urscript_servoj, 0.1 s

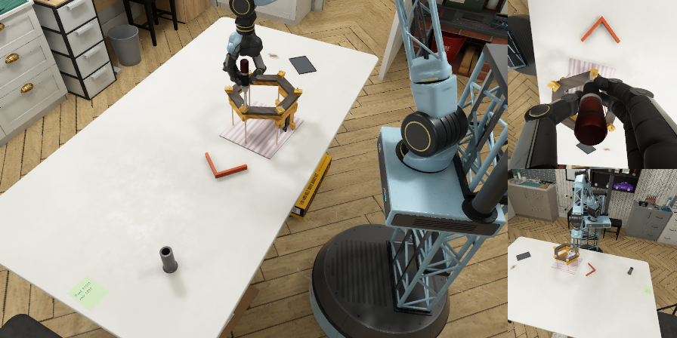R joints 52 27 36 100 -18 59 8, 649 -258 336, 1 1 -100, 96 -28 0, 16, tips 0 -24 174, 30 10 175, 0 16 177, -30 95 176. Torso joints 506. Base. Camera 464 934 1154, 9 -67 -73, -99 -13 0
servoj([0.9016, 0.4663, 0.6364, 1.7535, -0.3081, 1.0220, 0.1312])
rq_move(228)
set_thumb([0.000, -0.024, 0.174])
set_index([0.030, 0.010, 0.175])
set_middle([0.000, 0.016, 0.177])
set_ring([-0.030, 0.095, 0.176])
set_torso([0.506])
set_base([0.000, 0.000, 0.0000])

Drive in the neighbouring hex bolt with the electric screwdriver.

servoj([0.9003, 0.4685, 0.6351, 1.7552, -0.3102, 1.0189, 0.1330])
rq_move(253)
set_thumb([0.000, -0.004, 0.166])
set_index([0.030, -0.001, 0.170])
set_middle([0.000, -0.005, 0.168])
set_base([0.000, 0.000, -0.0001])
